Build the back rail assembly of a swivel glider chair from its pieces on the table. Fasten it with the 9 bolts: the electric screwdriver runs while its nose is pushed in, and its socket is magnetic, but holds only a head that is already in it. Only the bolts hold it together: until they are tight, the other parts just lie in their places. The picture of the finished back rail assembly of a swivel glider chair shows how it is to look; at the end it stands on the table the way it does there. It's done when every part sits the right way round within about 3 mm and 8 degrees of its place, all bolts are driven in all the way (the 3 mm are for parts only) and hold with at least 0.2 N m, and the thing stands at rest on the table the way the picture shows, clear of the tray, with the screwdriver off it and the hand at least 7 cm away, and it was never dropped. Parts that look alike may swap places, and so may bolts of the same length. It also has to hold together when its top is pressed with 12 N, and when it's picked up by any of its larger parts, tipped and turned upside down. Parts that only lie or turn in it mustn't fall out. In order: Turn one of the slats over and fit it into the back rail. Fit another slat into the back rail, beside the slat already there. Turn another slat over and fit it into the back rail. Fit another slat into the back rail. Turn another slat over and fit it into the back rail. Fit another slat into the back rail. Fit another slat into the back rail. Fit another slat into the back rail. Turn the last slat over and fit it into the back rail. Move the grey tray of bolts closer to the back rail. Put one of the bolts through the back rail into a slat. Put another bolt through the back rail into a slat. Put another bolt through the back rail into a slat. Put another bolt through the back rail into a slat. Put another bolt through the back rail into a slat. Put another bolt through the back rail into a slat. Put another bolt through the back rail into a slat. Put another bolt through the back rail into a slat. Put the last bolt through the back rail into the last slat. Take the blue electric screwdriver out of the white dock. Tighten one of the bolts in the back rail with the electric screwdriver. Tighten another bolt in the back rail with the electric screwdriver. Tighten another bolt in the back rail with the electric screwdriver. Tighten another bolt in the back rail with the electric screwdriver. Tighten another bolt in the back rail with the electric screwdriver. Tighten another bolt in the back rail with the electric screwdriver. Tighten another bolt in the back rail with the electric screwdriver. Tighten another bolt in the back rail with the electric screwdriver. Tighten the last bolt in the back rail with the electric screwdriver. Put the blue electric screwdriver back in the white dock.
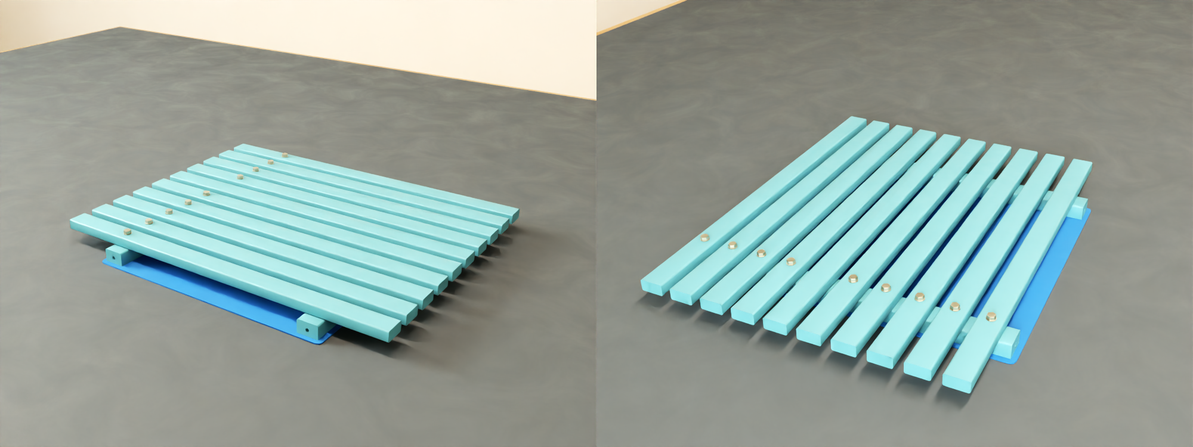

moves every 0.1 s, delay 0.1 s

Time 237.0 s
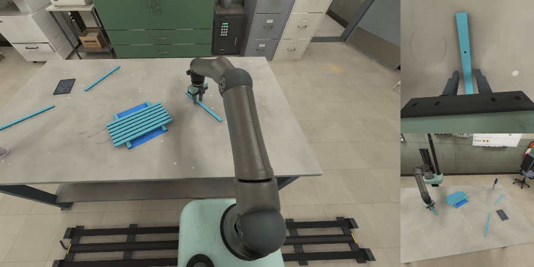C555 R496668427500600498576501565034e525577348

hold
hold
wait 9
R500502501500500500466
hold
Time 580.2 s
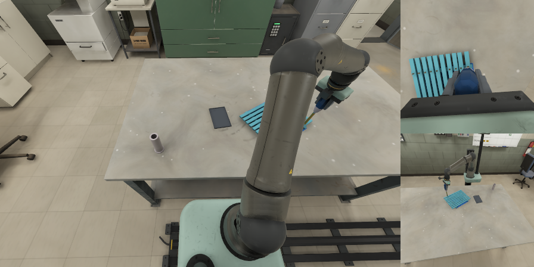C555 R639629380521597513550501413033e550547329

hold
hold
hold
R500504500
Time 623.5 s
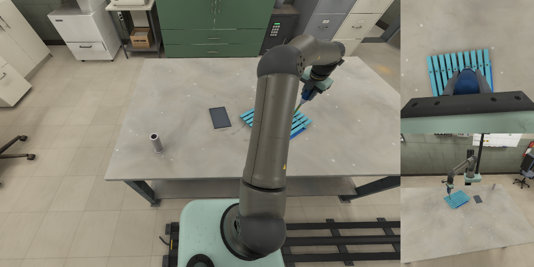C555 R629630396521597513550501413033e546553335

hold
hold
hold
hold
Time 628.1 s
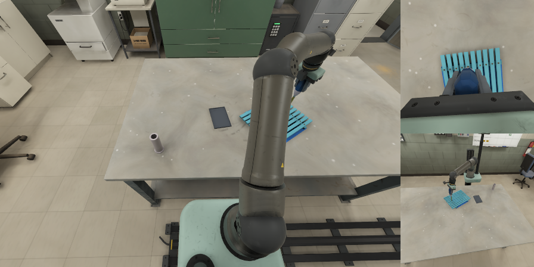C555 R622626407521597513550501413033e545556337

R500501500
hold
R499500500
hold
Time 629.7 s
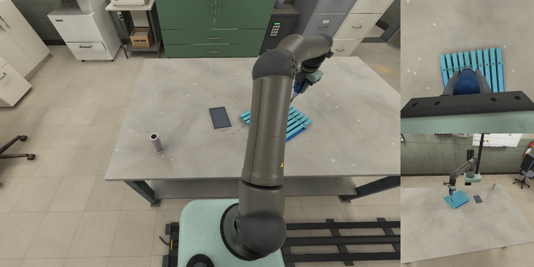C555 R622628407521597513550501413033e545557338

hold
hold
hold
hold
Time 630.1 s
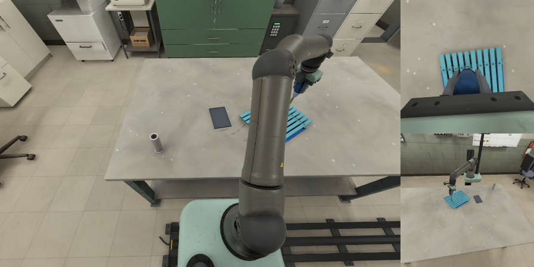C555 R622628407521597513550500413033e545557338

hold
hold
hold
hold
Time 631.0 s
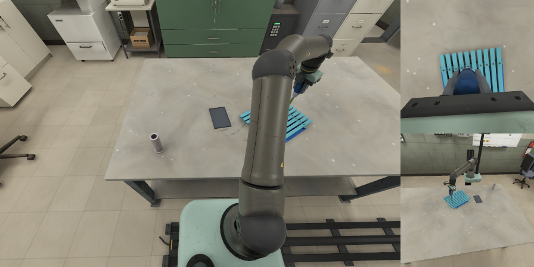C555 R622629407521597513550501413033e545557338

hold
hold
hold
R500505500
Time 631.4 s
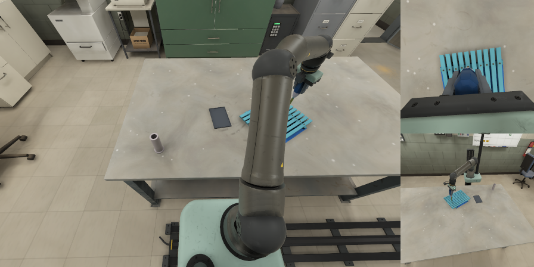C555 R622629407521597513550501413033e544557338

hold
hold
hold
R500505500
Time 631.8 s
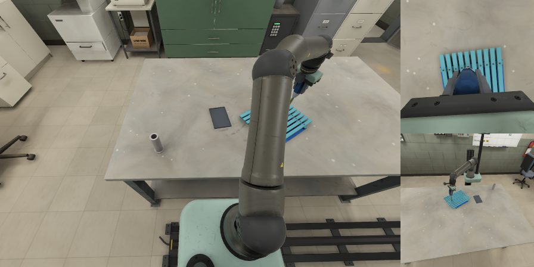C555 R622629407521597513550501413033e545557338

hold
hold
hold
hold
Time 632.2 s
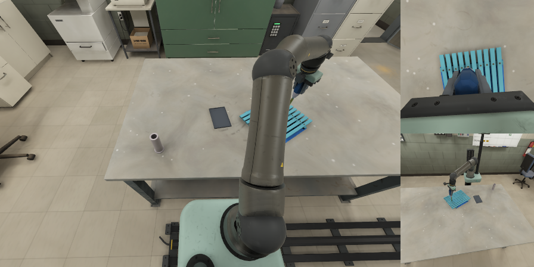C555 R622629407521597513550501413033e545557338

hold
hold
R500505500
hold
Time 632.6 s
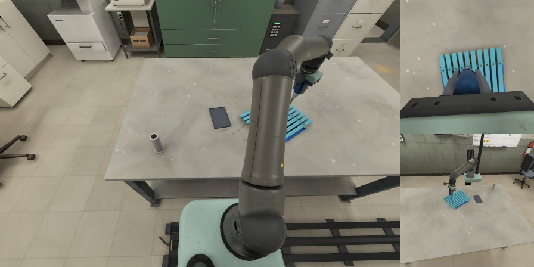C555 R622629407521597513550501413033e545557338

hold
hold
hold
hold
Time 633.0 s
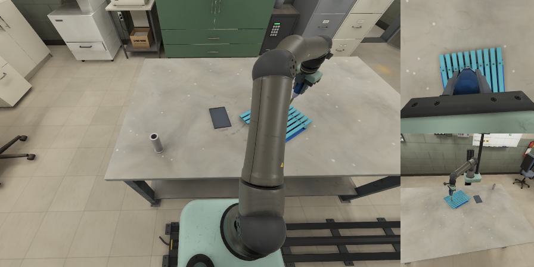C555 R622629407521597513550501413033e545557338

hold
hold
hold
hold
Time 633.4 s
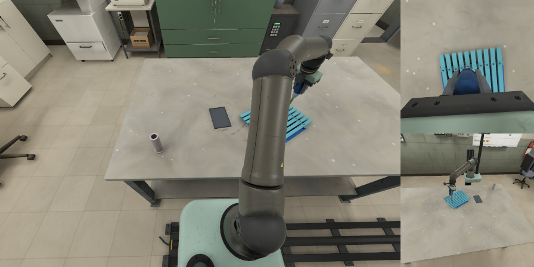C555 R622629407521597513550501413033e545557338

R500505500
hold
hold
hold
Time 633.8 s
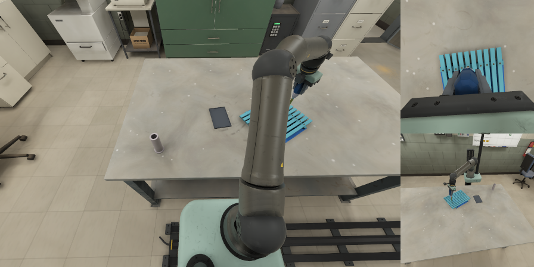C555 R622630407521597513550501413033e545557338

R500505500
hold
hold
R500505500
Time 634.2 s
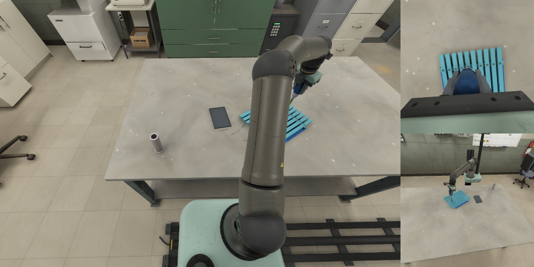C555 R622630407521597513550501413033e545557338

hold
hold
hold
hold
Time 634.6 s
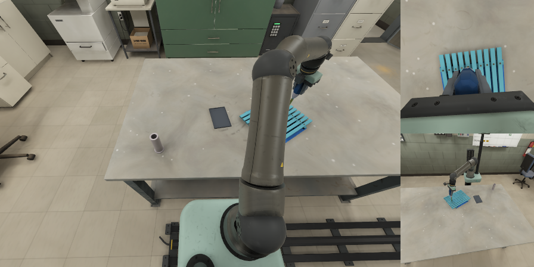C555 R622630407521597513550501413033e545557338

hold
hold
hold
hold
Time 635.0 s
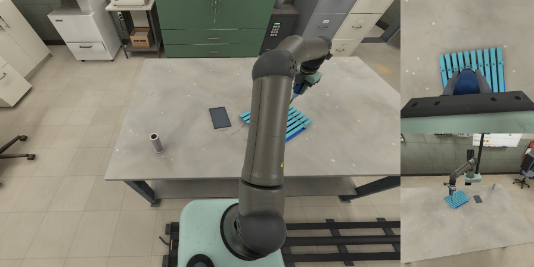C555 R622630407521597513550501413033e545557338

hold
hold
hold
hold
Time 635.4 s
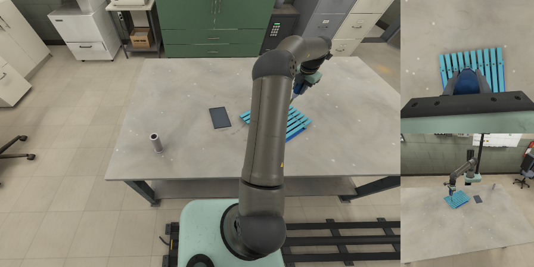C555 R622630407521597513550501413033e545557338

hold
hold
R500504499
hold
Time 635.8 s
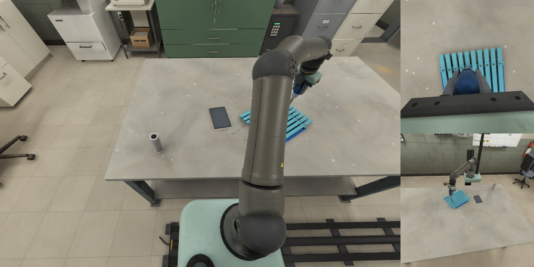C555 R622630407521597513550501413033e545557338

R499501500
R499497501
R499492501
R499486502
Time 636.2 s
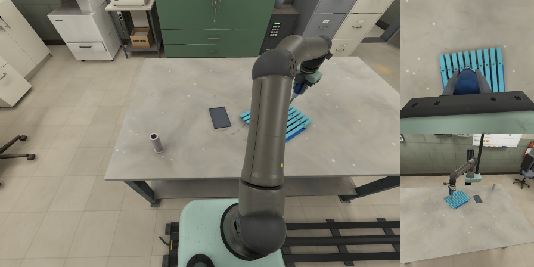C555 R622629407521597513550501413033e544557338

R497483507e501502502
R496488513
R495493514
R496496510
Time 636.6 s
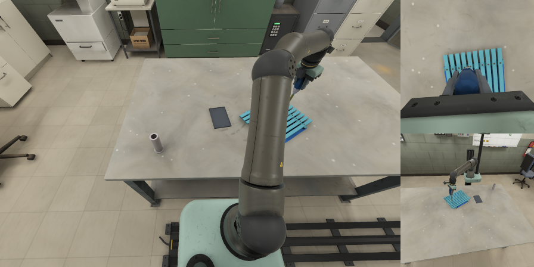C555 R621624410521597513550501413033e545558338

R497498505
hold
hold
R500499500
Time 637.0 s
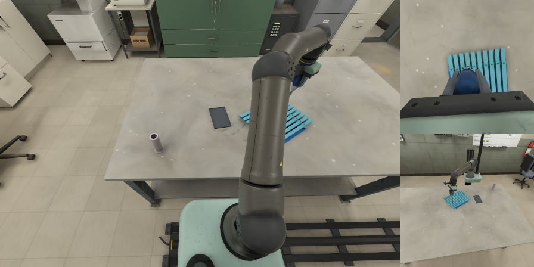C555 R620623413521597513550501413033e545559339

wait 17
R499500499
R498503498
R498505497
R498505498
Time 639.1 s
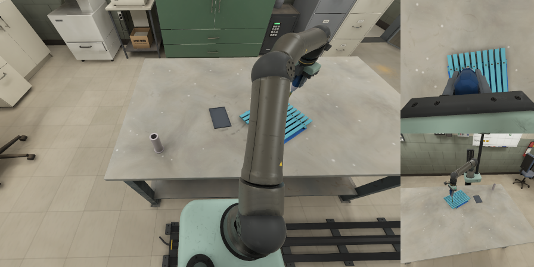C555 R619624412521597513550501413033e545559339

R499504499
R500503500
hold
R500500500
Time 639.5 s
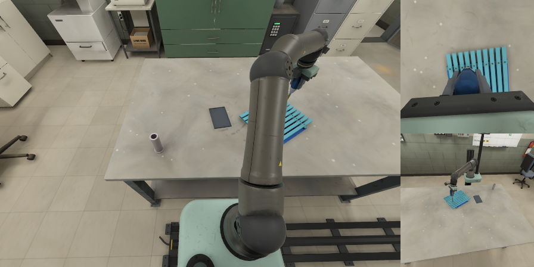C555 R619626412521597513550501413033e544559339

R500500499
R500500500
R500500500
hold
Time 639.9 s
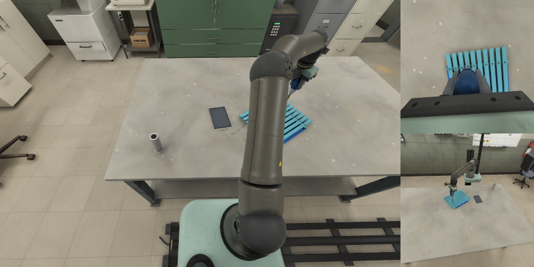C555 R619627412521597513550501413033e544559339

R500500500
R500500500
R500501500
R499502500
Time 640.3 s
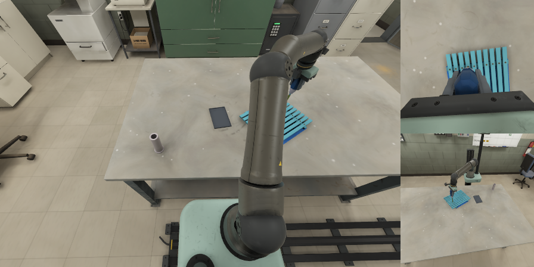C555 R619627412521597513550501413033e544559339

R499504500
R500506500
R500506500
hold
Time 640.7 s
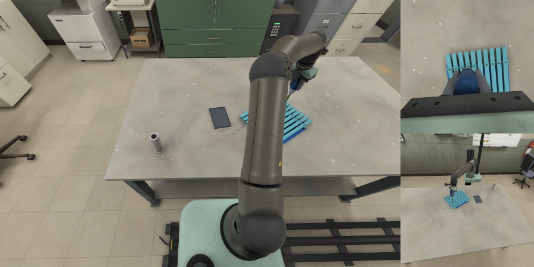C555 R619628412521597513550501413033e544560340

R500504500
hold
hold
hold
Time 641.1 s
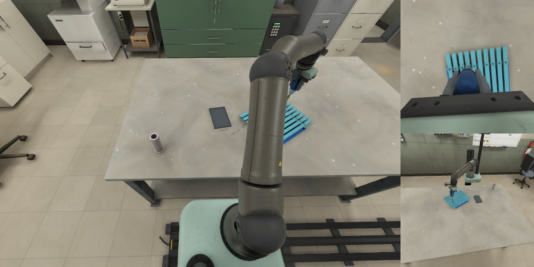C555 R619628412521597513550501413033e544559340

hold
hold
hold
hold
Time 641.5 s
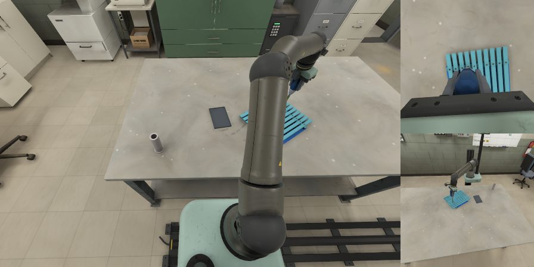C555 R619628412521597513550501413033e544560340

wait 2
R500504500
R500505500
R500505500
R500505500
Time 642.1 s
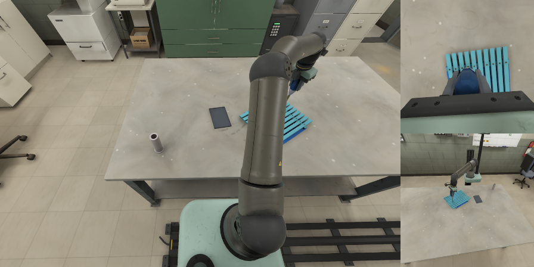C555 R619629412521597513550501413033e544560340

hold
hold
hold
hold
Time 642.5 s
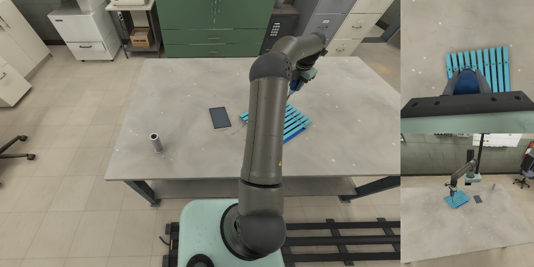C555 R619629412521597513550501413033e544560340

hold
hold
hold
R500505500
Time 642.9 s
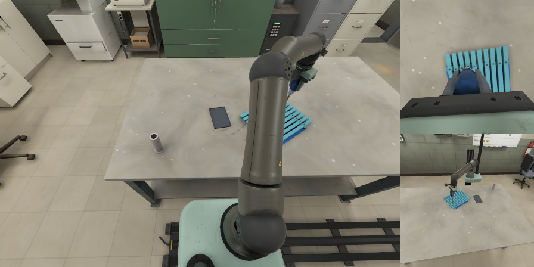C555 R619629412521597513550501413033e544560340

hold
hold
hold
hold
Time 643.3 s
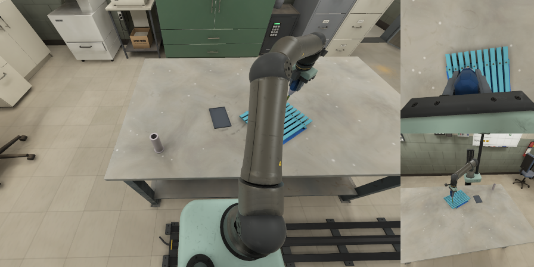C555 R619629412521597513550501413033e544560340

hold
hold
hold
R500505500
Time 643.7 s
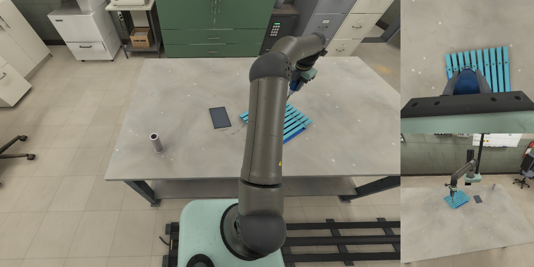C555 R619629412521597513550501413033e544560340

hold
hold
hold
hold
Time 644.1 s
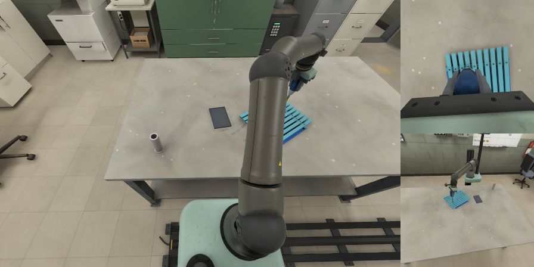C555 R619629412521597513550501413033e544560340

hold
hold
hold
R500505500
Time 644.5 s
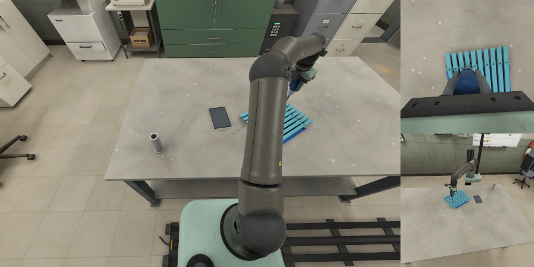C555 R619629412521597513550501413033e544560340

hold
R499505500
hold
hold
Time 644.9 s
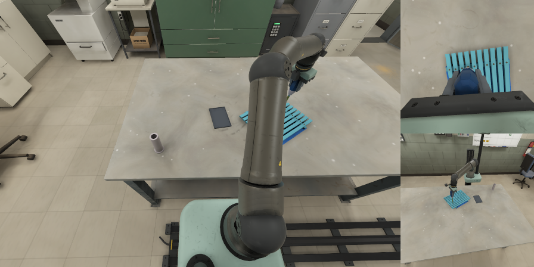C555 R619630412521597513550501413033e544560340

R500505501
hold
hold
hold
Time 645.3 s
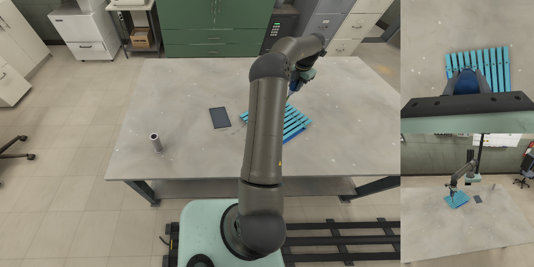C555 R619630412521597513550500413033e544560340

R500505499
hold
R500504500
hold
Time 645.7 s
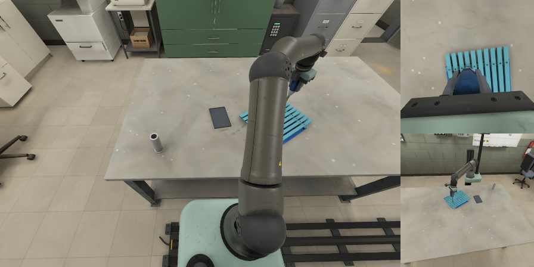C555 R619630412521597513550501413033e544560340

hold
hold
hold
hold
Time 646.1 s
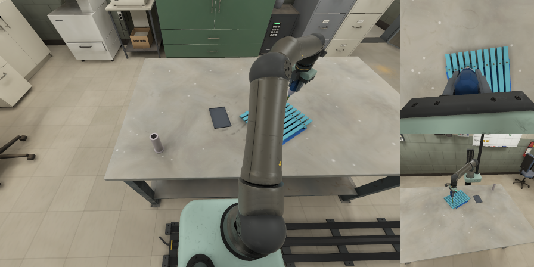C555 R619630412521597513550501413033e544560340

hold
hold
hold
hold
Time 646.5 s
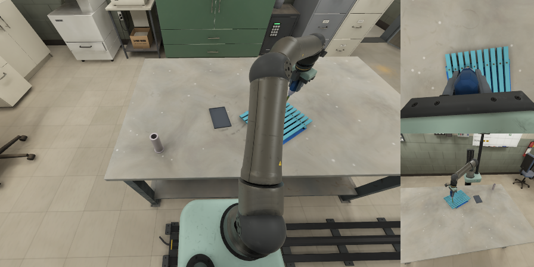C555 R619630412521597513550501413033e544560340

hold
hold
hold
hold
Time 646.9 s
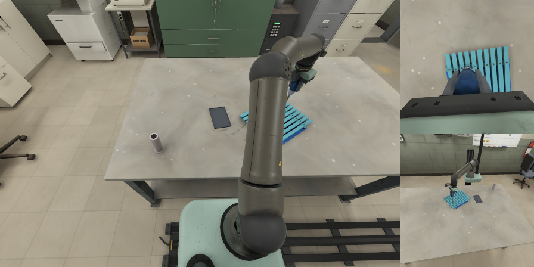C555 R619630412521597513550501413033e544560340

R500501500
R500498499
R499492500
R499486502
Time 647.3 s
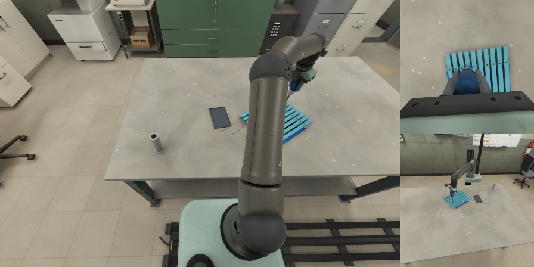C555 R619629412521597513550501413033e544560339

R497483507
R495488512
R494493513
R495496510
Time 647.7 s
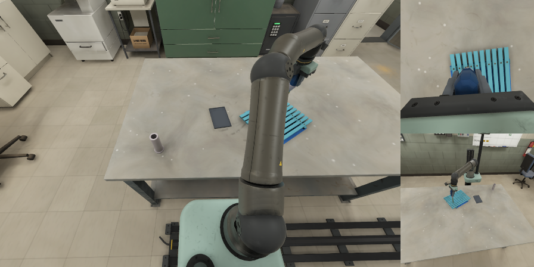C555 R617624416521597513549501413033e545560340

R497498506
hold
hold
hold
hold
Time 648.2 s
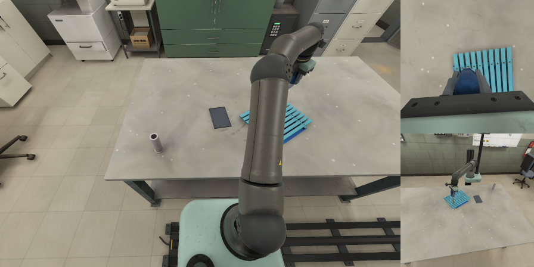C555 R616623418521597513550501413033e545562341

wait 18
R500500499
R499502498
R498504497
R498504498
R499504499
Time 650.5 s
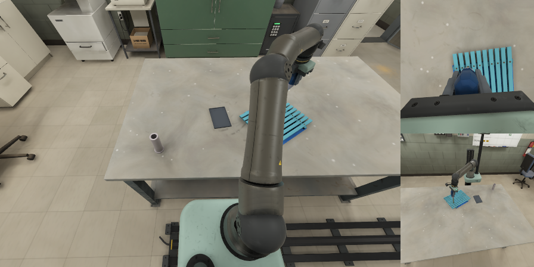C555 R616625417521597513550501413033e544561341

R500503500
R500502500
R500501500
R500501499
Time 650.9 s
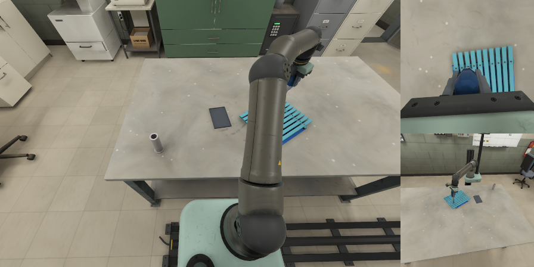C555 R616626417521597513550501413033e544562341

hold
R500500500
R500500500
R500501500
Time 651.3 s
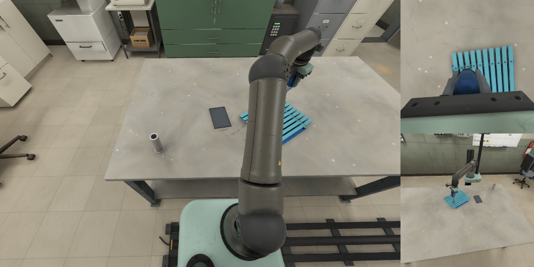C555 R616627417521597513550501413033e544562341

hold
R500500500
hold
R500501501
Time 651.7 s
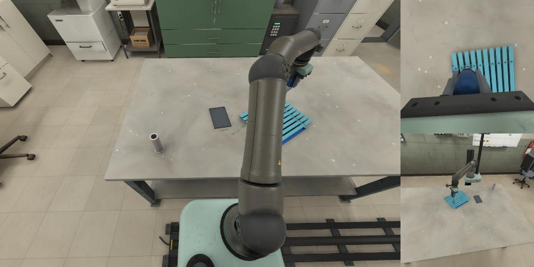C555 R616627417521597513550501413033e544562341

R499502501
R500502500
R500503500
R500504500
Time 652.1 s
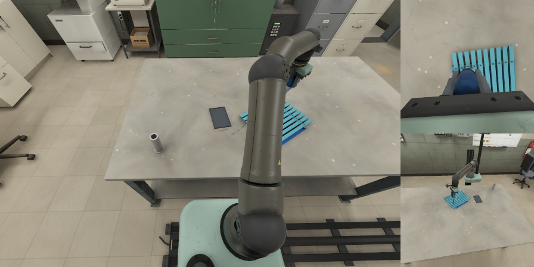C555 R616628417521597513550501413033e544562341

R500504500
hold
hold
hold
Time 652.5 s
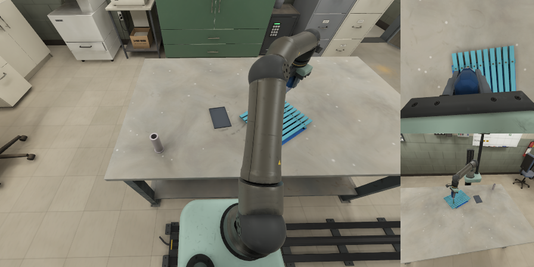C555 R616628417521597513550501413033e544562341

hold
hold
hold
hold
